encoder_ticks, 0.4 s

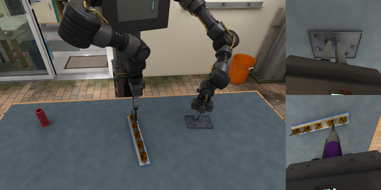R joints 89 11 -123 116 -60 -15 110, 385 -112 199, 0 0 -100, -99 13 0, 32. L joints 50 29 -85 74 -65 -28 94, 472 245 29, 0 0 -100, 56 83 0, 12. Torso joints 900. Camera 1005 -327 777, -71 29 -64, 37 93 1
3062,2167,647,3373,1368,1878,3294,32,2623,2376,1086,2893,1309,1727,3113,12,900

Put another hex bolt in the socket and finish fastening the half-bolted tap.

3060,2170,647,3367,1369,1879,3286,0,2610,2366,1080,2861,1337,1729,3085,22,900
